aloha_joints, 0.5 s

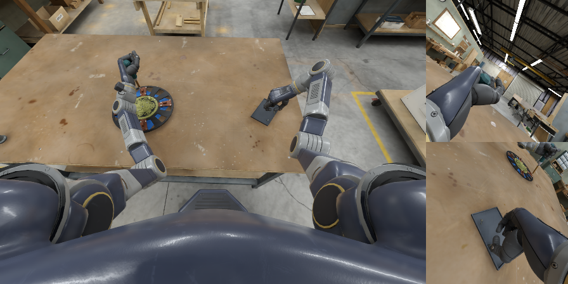R joints 25 52 -8 47 43 -108 -100, 548 -292 784, 0 0 -100, 2 100 0, 1, tips 17 35 106, 18 59 108, 6 43 74, -10 40 66, -21 39 59. L joints 8 31 24 61 111 -39 -47, 698 312 959, 77 -64 7, -54 -70 -46, 0, tips 35 -65 102, 21 -41 65, 5 -39 66, -10 -34 61, -22 -32 58. Torso joints 510. Base. Head 0 64. Camera 97 0 1350, 44 0 -90, 0 -100 0
[0.139, 0.539, 0.413, 1.067, 1.934, -0.672, -0.819, 0.00, 0.035, -0.065, 0.102, 0.021, -0.041, 0.065, 0.005, -0.039, 0.066, -0.010, -0.034, 0.061, -0.022, -0.032, 0.058, 0.444, 0.903, -0.137, 0.822, 0.751, -1.880, -1.741, 0.01, 0.017, 0.035, 0.106, 0.018, 0.059, 0.108, 0.006, 0.043, 0.074, -0.010, 0.040, 0.066, -0.021, 0.039, 0.059, 0.510, 0.000, 0.000, 0.000, 0.001, 1.111]

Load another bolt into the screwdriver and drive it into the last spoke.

[0.265, 0.637, 0.156, 1.158, 1.372, -0.468, -0.001, 0.00, 0.034, -0.067, 0.101, 0.021, -0.046, 0.056, 0.005, -0.045, 0.055, -0.010, -0.045, 0.055, -0.022, -0.041, 0.050, 0.444, 0.902, -0.137, 0.823, 0.752, -1.880, -1.742, 0.01, 0.018, 0.035, 0.106, 0.018, 0.058, 0.108, 0.006, 0.043, 0.074, -0.010, 0.040, 0.066, -0.021, 0.039, 0.059, 0.510, 0.000, 0.000, 0.000, -0.001, 1.110]
